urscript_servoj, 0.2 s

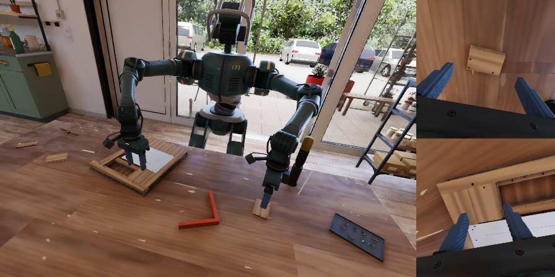R joints 96 29 -116 62 -72 71 42, 591 -231 80, 1 4 -100, -24 -97 -4, 56. L joints 93 31 -110 59 -78 76 -76, 597 264 82, 0 0 -100, -98 20 0, 100. Torso joints 339. Base. Camera 1106 129 563, -85 -15 -51, -22 97 8
servoj([1.6727, 0.5050, -2.0251, 1.0798, -1.2574, 1.2333, 0.7390]) # right
rq_move(126) # right
servoj([1.6218, 0.5411, -1.9220, 1.0214, -1.3563, 1.3229, -1.3304]) # left
rq_move(23) # left
set_torso([0.339])
set_base([0.000, 0.000, 0.0000])

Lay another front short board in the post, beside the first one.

servoj([1.6161, 0.5396, -1.9224, 1.0182, -1.3577, 1.3180, -1.3316]) # left
rq_move(30) # left
